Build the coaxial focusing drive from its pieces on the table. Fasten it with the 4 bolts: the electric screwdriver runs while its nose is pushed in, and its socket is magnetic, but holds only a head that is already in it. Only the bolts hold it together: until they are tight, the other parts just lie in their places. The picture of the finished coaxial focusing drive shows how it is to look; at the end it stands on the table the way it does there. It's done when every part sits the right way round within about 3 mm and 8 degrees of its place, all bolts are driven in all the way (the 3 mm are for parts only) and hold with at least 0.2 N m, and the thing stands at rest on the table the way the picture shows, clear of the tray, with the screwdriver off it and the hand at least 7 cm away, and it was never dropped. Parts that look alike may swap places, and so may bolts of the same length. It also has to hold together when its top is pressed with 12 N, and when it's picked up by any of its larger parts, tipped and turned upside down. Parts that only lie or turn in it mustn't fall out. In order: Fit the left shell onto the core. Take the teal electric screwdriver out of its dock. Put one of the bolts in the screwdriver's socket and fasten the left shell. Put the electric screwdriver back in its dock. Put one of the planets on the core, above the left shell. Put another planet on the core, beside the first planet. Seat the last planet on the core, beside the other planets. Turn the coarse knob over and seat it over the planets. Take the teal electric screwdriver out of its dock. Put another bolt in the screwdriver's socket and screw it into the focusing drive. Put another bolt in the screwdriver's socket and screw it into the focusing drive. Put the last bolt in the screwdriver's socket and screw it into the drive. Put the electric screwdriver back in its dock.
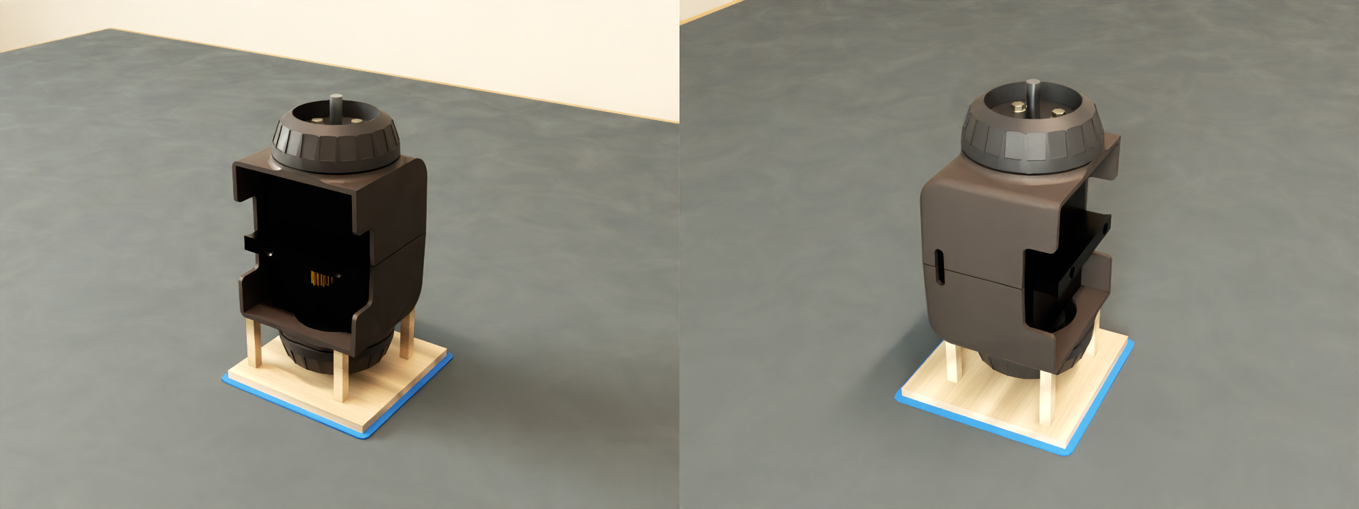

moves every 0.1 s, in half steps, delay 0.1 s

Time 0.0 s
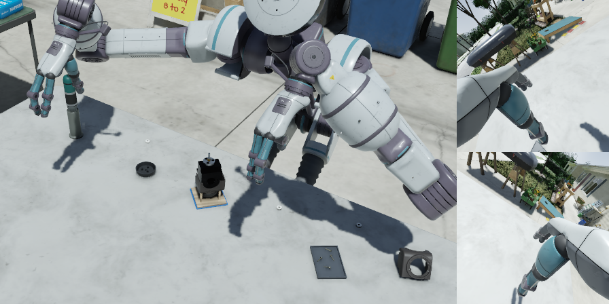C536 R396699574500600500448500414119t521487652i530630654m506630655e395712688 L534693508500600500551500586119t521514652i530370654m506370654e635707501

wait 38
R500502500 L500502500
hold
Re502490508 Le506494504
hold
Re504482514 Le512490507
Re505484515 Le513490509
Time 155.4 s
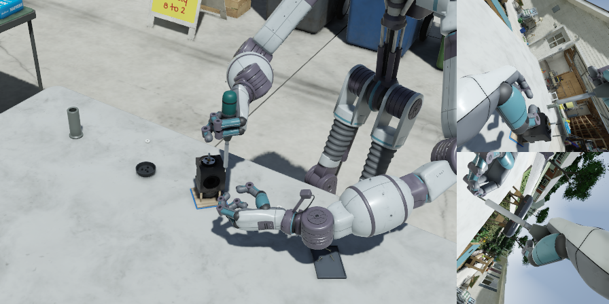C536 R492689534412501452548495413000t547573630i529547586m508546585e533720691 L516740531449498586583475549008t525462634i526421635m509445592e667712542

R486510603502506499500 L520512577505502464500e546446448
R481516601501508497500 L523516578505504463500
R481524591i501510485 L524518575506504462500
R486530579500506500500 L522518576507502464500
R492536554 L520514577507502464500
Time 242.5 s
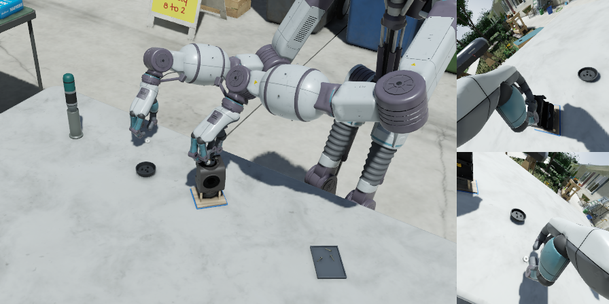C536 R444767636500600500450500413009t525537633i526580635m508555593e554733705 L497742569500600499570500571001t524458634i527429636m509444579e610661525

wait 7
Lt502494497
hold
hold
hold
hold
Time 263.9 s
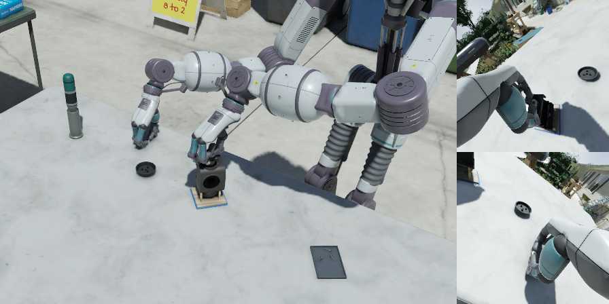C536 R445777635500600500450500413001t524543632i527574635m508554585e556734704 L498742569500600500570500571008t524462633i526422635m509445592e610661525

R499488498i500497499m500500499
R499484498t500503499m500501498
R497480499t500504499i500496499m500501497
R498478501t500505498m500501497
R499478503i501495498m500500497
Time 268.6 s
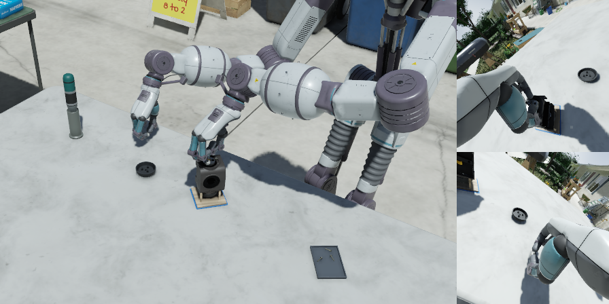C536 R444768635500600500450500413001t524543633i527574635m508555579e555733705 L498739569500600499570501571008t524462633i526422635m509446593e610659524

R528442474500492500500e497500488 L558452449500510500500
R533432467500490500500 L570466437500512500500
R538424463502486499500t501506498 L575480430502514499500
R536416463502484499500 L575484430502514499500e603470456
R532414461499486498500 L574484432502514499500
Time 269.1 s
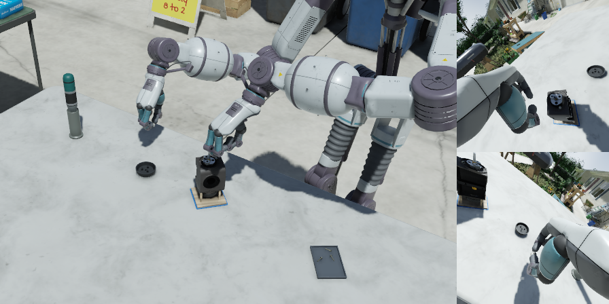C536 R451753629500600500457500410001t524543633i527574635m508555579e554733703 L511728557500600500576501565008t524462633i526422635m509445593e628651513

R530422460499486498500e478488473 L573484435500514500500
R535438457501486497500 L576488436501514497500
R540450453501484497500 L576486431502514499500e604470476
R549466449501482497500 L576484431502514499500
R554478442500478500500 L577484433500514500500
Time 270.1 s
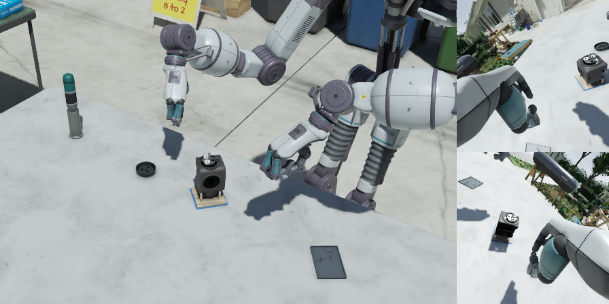C536 R475732601500600500489500401001t524543633i527574635m508555579e547729694 L549720524500600500590500544008t524462633i526422635m509445593e680636503

R573502415499472498500 L566480434500512500500
R574504421499474498500 L558486444502510499500
R571500425497474499500e490490469 L547490458502508499500
R560498435497478499500e473482489 L528494476500506500500
R544502448500482500500
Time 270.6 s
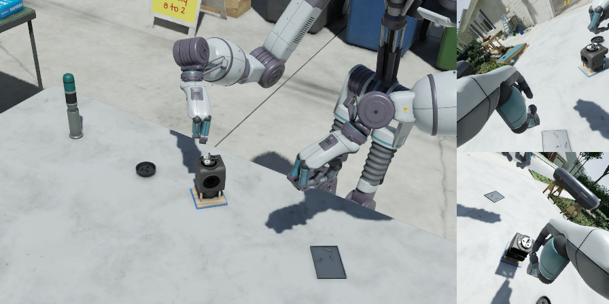C536 R494732580500600500514500401001t524543633i527574635m508555579e544727686 L564716509500600500594500535008t524462633i526422635m509445593e699631506

R532508461499484498500 L500500500
R523514469499488498500
R514522478499492498500
R507532486
R502536495
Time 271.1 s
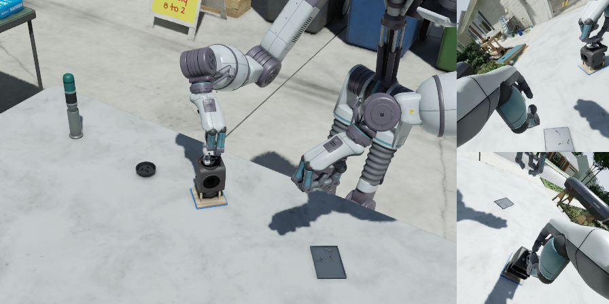C536 R502735570500600501526501403001t524543633i527574635m508555579e541724683 L565715508500600500594500534008t524462633i526422635m509445593e701631507

R497534499
R498522501
hold
R500502500498500501500
hold
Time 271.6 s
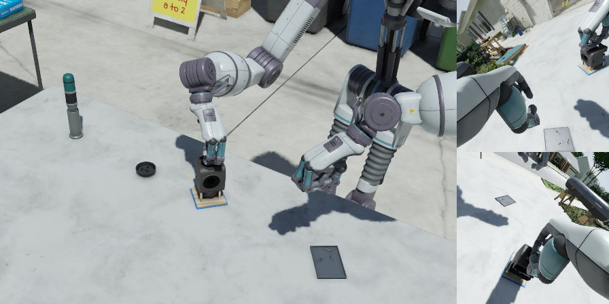C536 R502741569501600501526500404001t524543633i527574635m508555579e543725683 L565715508500600500594500534008t524462633i526422635m509445593e701631507

Rt501506497
hold
hold
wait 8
Ri500495498
hold
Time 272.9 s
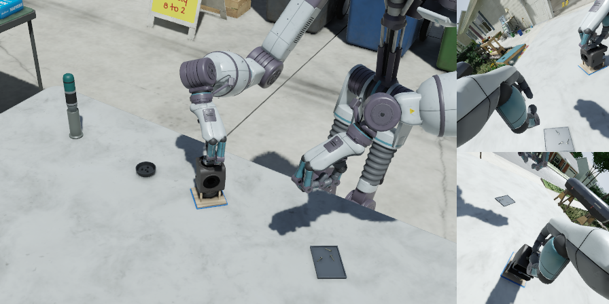C536 R502741569500600500526500404001t524543633i527574635m508555579e543725684 L565715508500600500594500534008t524462633i526422635m509445593e701631507

hold
Ri501495498
hold
hold
hold
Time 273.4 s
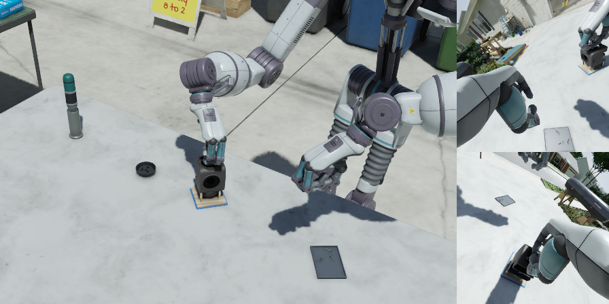C536 R502741569500600500526500404001t524544633i527574635m508555579e543725684 L565715508500600500594500534008t524462633i526422635m509445593e701631507

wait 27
R497504499
R497506499
R497506499
R498504501
hold
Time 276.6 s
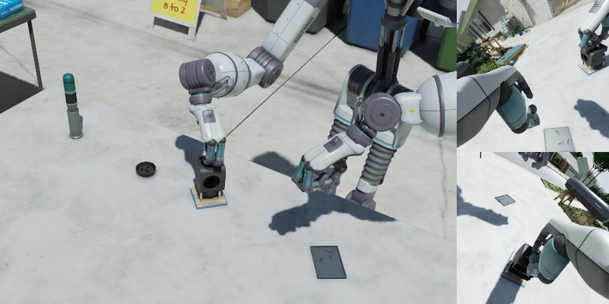C536 R501742569500600500526500404001t524544633i527574635m508555579e543725684 L565715508500600500594500534008t524462633i526422635m509445593e701631507

hold
R500502500
hold
R499502498
R501502497
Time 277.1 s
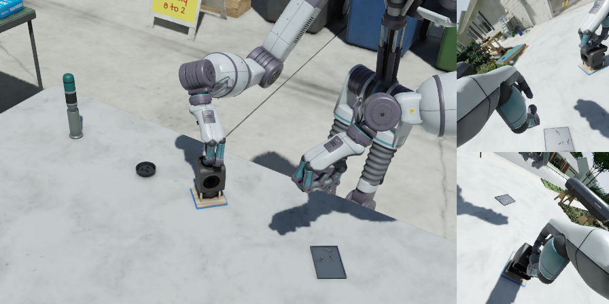C536 R501743569500600500526500404001t524544633i527574635m508555579e543726684 L565715508500600500594500534008t524462633i526422635m509445593e701631507

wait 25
Rt501505498
hold
hold
hold
R498500501
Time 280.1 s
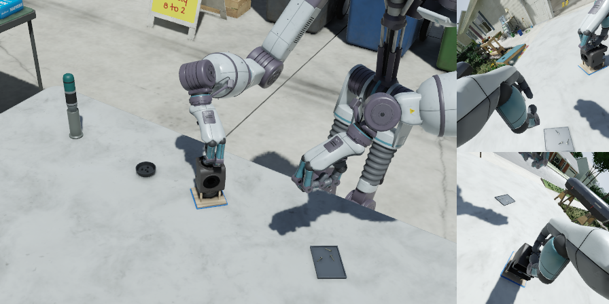C536 R501743569500600500526500404001t524544633i527574635m508555579e543726684 L565715508500600500594500534008t524462633i526422635m509445593e701631507

hold
R498498501
hold
R498502501
hold
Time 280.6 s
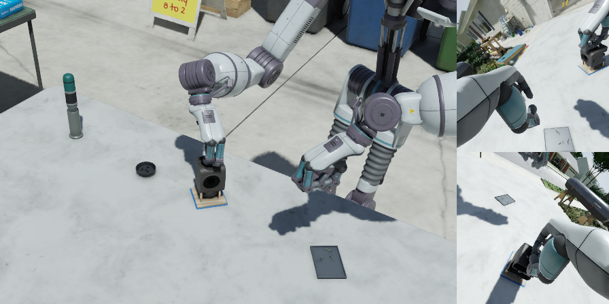C536 R501742569500600500526500404001t524544633i527574635m508555579e543725684 L565715508500600500594500534008t524462633i526422635m509445593e701631507

R500504500
R500504500
hold
hold
L500500500
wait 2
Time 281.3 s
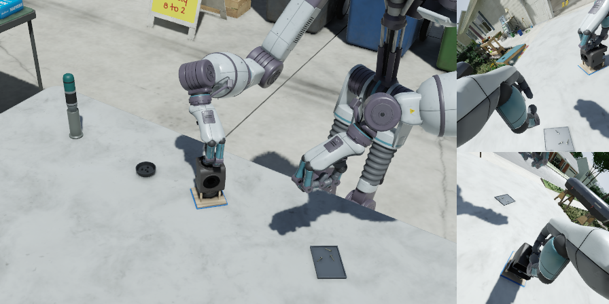C536 R501743569500600500526500404001t524544633i527574635m508555579e543725684 L566715508500600500594500534008t524462633i526422635m509445593e701631507

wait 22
Rt500505498
hold
hold
Rt500503498i500496498
Rt500501500i500499500
Rt500499500i500501500
hold
Rt500498500i500502500
R500502500
Rt500496500i499504500
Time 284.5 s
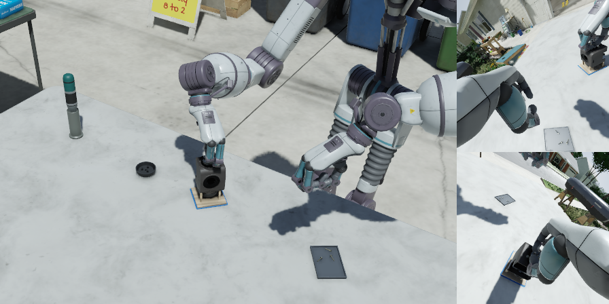C536 R501743569500600500526500404003t524542633i527575635m508555579e543726684 L565715508500600500594500534008t524462633i526422635m509445593e701631507

Rt500497500i499504500
Ri499504500
hold
hold
Ri500499500
hold
hold
hold
hold
Ri500499501
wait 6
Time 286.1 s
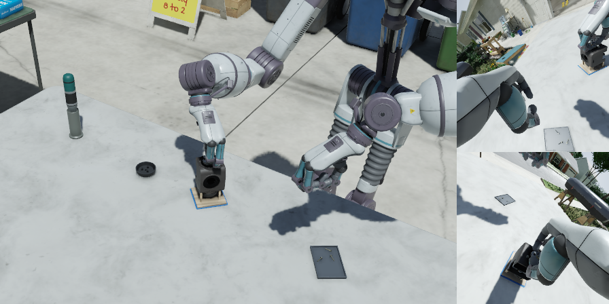C536 R501743569500600500526500404007t524539633i527578636m508555579e543726684 L565715508500600500594500534008t524462633i526422635m509445593e701631507

hold
hold
Ri501500500
hold
hold
Ri500501500
hold
hold
Ri499501500
hold
hold
hold
hold
hold
Ri500500501
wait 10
Ri500499500
hold
hold
hold
hold
hold
hold
hold
Ri501500500
hold
hold
hold
Ri499501500
hold
hold
hold
hold
R500498500i500500501
R500492500
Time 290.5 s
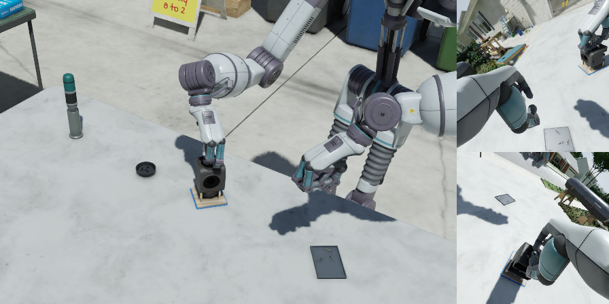C536 R501743569500600500526500404008t524539633i526579635m508555579e543726684 L565715508500600500594500534008t524462633i526422635m509445593e701631507

R498484501
R498474501m500499506
R501472502t500498500i500501499m500498509
R504480514t500495500i499505499m500498509
R508492527t500491502i499508499m500500507
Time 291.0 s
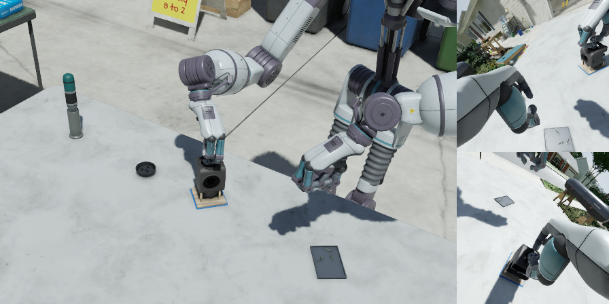C536 R501739569500600500526500404007t524538633i526579636m508554584e542725683 L565715508500600500594500534008t524462633i526422635m509445593e701631507

R511500537t501490502i499510500m500501505
R512500541t500490502i498510502
R512502541t498489506i498509506
R512502534t497491509i498506509
R507508519502500499500e510508513
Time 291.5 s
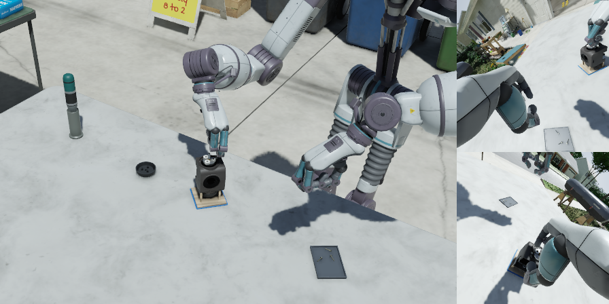C536 R503738578500600500526500404029t524524636i524593638m508554592e543727691 L565715508500600500594500534008t524462633i526422635m509445593e701631507

R502512508t498497505i499504505
R500514500t500499502
R497512499t500499501
R495508498t501499500
R492504497
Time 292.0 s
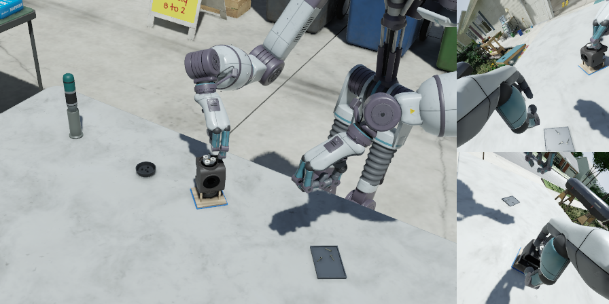C536 R504740580500600500526500403039t521518645i522599646m508554592e545728693 L565715508500600500594500534008t524462633i526422635m509445593e701631507

R492500497
R492502497
hold
R498502501
R505502502i499500500
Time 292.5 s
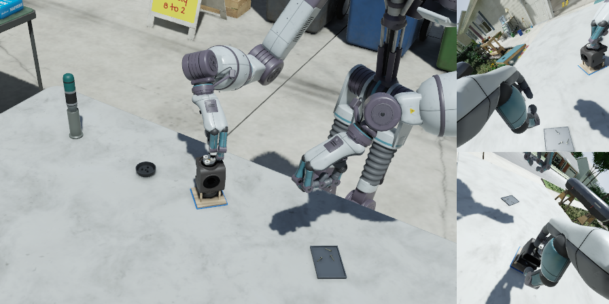C536 R503740580500600500526500404039t522517645i522599646m508554592e544728693 L566715508500600500594500534008t524462633i526422635m509445593e701631507

R510500502
R505492496
R497484484
R486484465
R475494452
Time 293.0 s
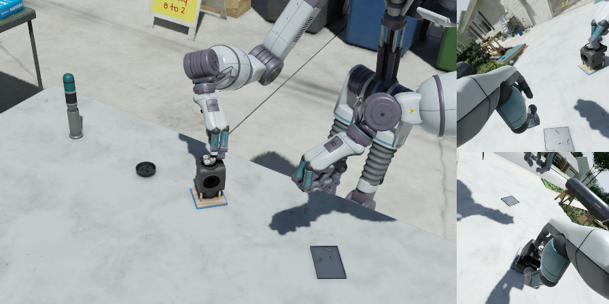C536 R503739579500600500526500403040t522517645i522599646m508554592e544727692 L565715508500600500594500534008t524462633i526422635m509445593e701631507

R443506463
R416510486
R433514503
R473516504
R504512503
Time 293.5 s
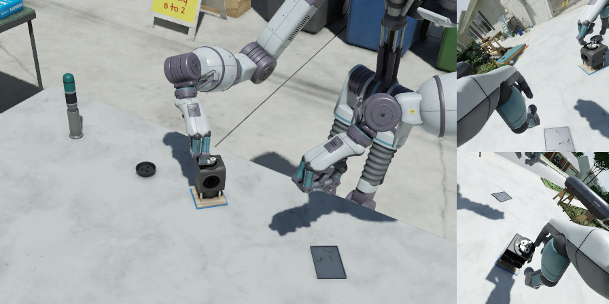C536 R490740572501600501526501404040t522517645i522599646m508554592e536721684 L565715508500600500594500534008t524462633i526422635m509445593e701631507

R511502504
R511502506i500499500e512508503
R511502506
R511502504i500496500
Ri501495500
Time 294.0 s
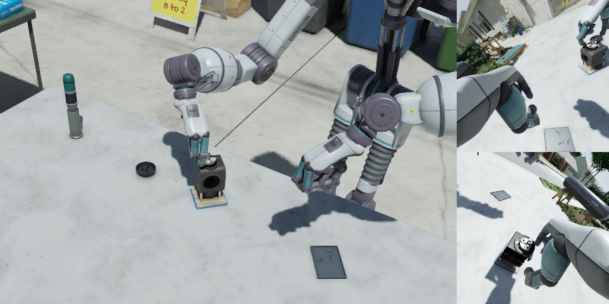C536 R490741573500600500525500403041t522517645i521602646m508554592e538723685 L565715508500600500594500534008t524462633i526422635m509445593e701631507

R504502500
R501500497i501494500
R504492494i501494499
R512484492i501494499
R525480488
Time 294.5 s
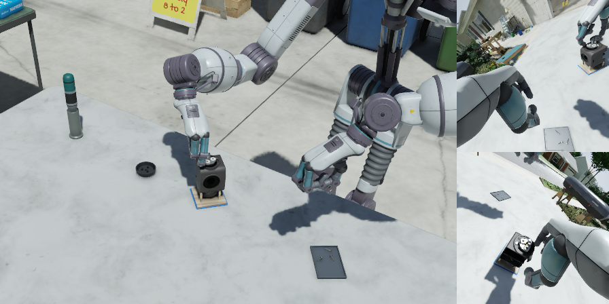C536 R490740572500600500525500403040t522517645i522600647m508554592e538722684 L566715508500600500594500534008t524462633i526422635m509445593e701631507

R534486482i500501500
R539498475i499503500
R539508471e505502496
R528516480e495498509
R510518493e488496517
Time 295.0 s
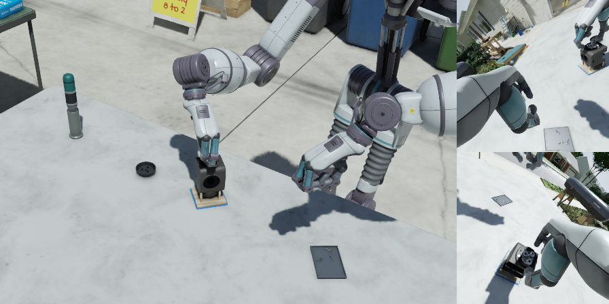C536 R498738567500600500526500403039t522517645i522598646m508554592e539723681 L566715508500600500594500534008t524462633i526422635m509445593e701631507

R502512499
R501506497
R501502493
R501502493
R500502496
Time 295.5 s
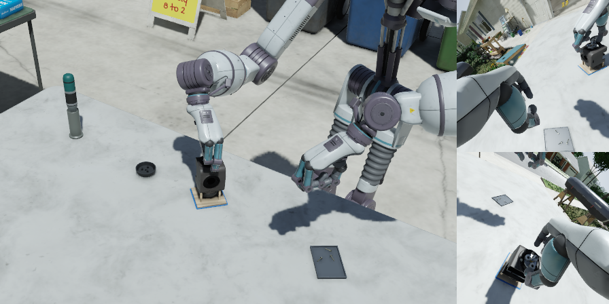C536 R499740566500600501526501404039t522516645i522598646m508554592e537722683 L565715508500600500594500534008t524462633i526422635m509445593e701631507

Ri500501501
R497498504
R499496507500502500500
R500488509500514500500
R501480506500528500500
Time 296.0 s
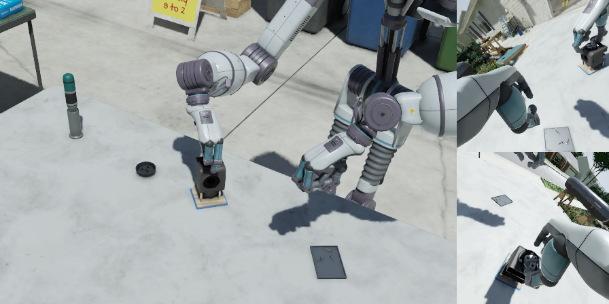C536 R499740565500600501526500403039t522517645i522600647m508554592e538722683 L565715508500600500594500534008t524462633i526422635m509445593e701631507

R500472504500536500500
R501468506498538501500
R498470510498538501500
R499478512500534500500
R497486508500522500500
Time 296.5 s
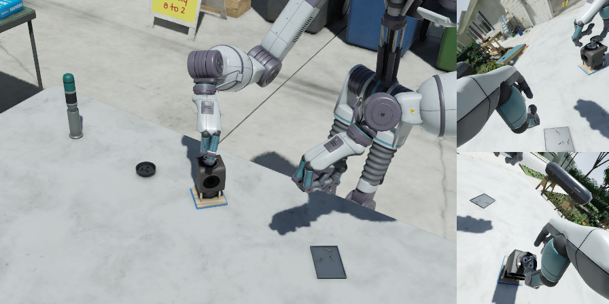C536 R499734567500600500497500400039t522517645i522600647m508554592e542725685 L565715508500600500594500534008t524462633i526422635m509445593e701631507

hold
hold
hold
hold
hold
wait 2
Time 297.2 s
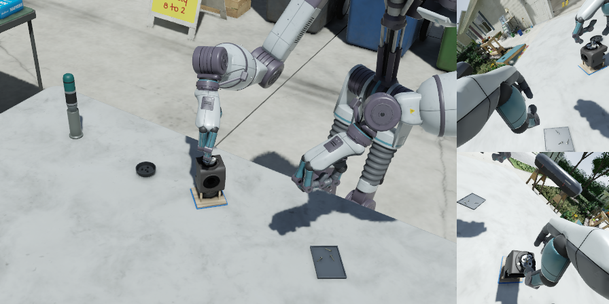C536 R499732568500600500487500401039t522517645i522600647m508554592e544726685 L565715508500600500594500534008t524462633i526422635m509445593e701631507

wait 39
R500502500500502500500
R500506500500510500500
R503512501500520500500e509506509
R504514503500526500500e499502522
R502514504501530502500
R502516504500530500500
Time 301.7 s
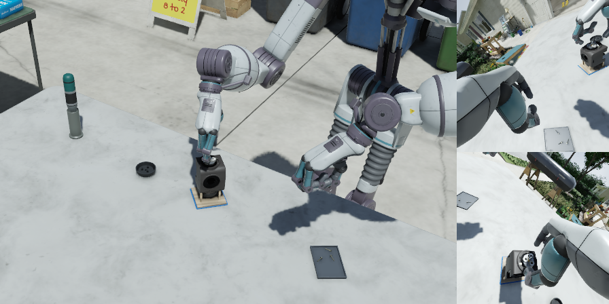C536 R499734569501600500476500403039t522517645i522600647m508554592e545727687 L565715508500600500594500534008t524462633i526422635m509445593e701631507

R506520504500528500500
R504518503500520500500
R503518501
R499518503
R502516504
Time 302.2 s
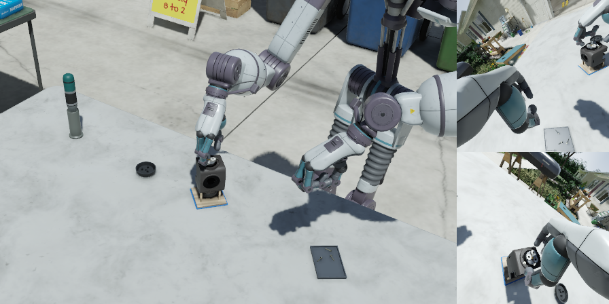C536 R500738569501600500457500410039t522517645i522600647m508554592e551730688 L566715508500600500594500534008t524462633i526422635m509445593e701631507

R503508505
R503504507
R503500507
R502500508
R501502506i500498499
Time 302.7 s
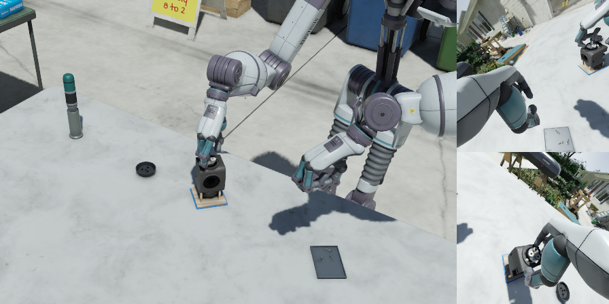C536 R500740571500600500458500409040t522517645i522601647m508554592e552731690 L565715508500600500594500534008t524462633i526422635m509445593e701631507

hold
hold
Ri500498500
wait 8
Ri500498501
hold
hold
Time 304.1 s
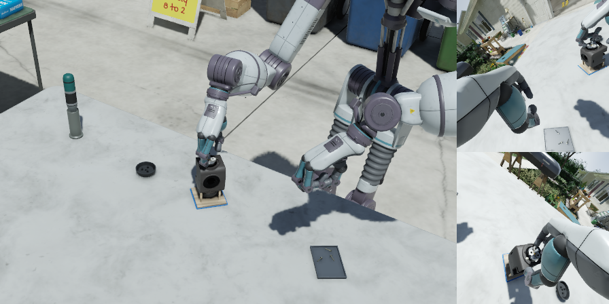C536 R500740571501600500458500409039t522517645i522599647m508554592e552731691 L565715508500600500594500534008t524462633i526422635m509445593e701631507

hold
Ri500499500
hold
hold
hold
hold
hold
Ri500499499
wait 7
Ri500499501
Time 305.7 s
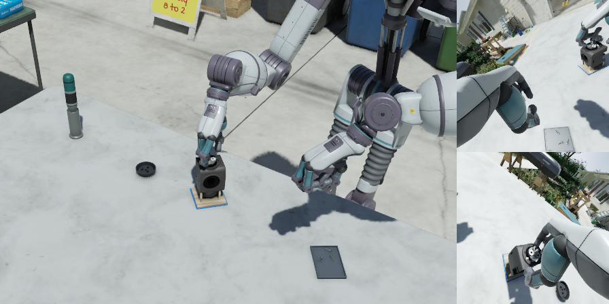C536 R500740571501600500458500409039t522517645i522599646m508554592e552731691 L565715508500600500594500534008t524462633i526422635m509445593e701631507

hold
hold
hold
Ri500499500
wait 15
R503502501
R503500501
Ri500500499
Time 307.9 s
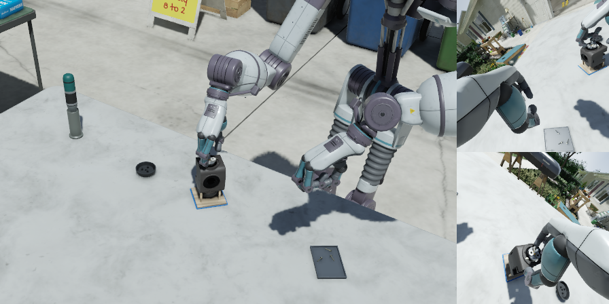C536 R501740571500600500458500409039t522517645i522599647m508554592e552731691 L565715508500600500594500534008t524462633i526422635m509445593e701631507

R502500499
R504500498
R504500498i500499500
hold
hold
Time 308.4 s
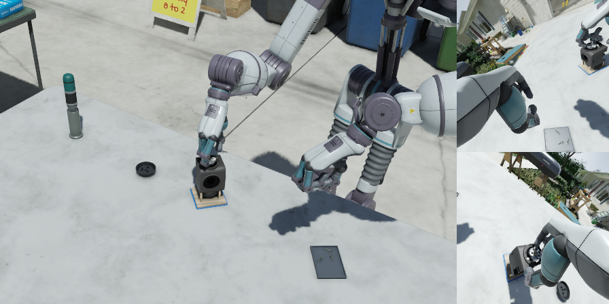C536 R501740571501600500458500409040t522517645i522600646m508554592e552731690 L565715508500600500594500534008t524462633i526422635m509445593e701631507

R500502500i500499500
hold
Ri500498501
R500500500
hold
hold
Ri500499500
hold
hold
hold
hold
hold
Ri500499499
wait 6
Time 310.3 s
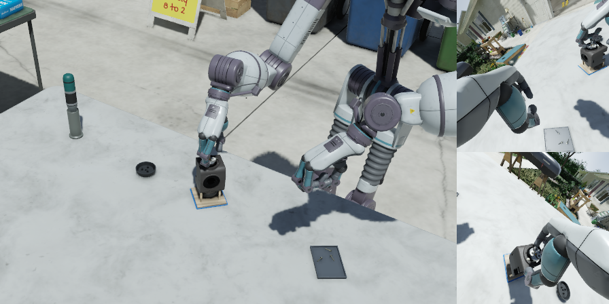C536 R501740571501600500458500409039t522517645i522599646m508554592e552731690 L565715508500600500594500534008t524462633i526422635m509445593e701631507

hold
Ri500500501
hold
hold
hold
hold
hold
hold
Ri500499499
hold
hold
hold
hold
hold
hold
hold
Ri500500501
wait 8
Ri500499500
hold
hold
hold
Ri500499499
hold
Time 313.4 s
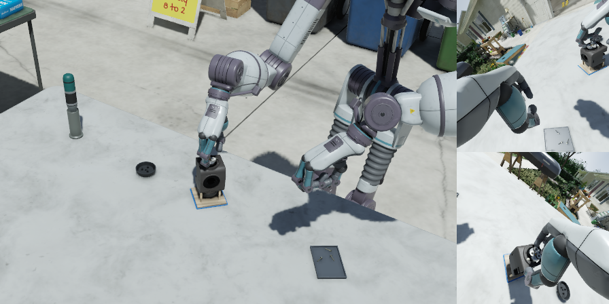C536 R501740571501600500458500409039t522517645i522599647m508554592e552731690 L565715508500600500594500534008t524462633i526422635m509445593e701631507

hold
R498500496
R499496494
R498492492
R498490490500504500500i500500501e485492496
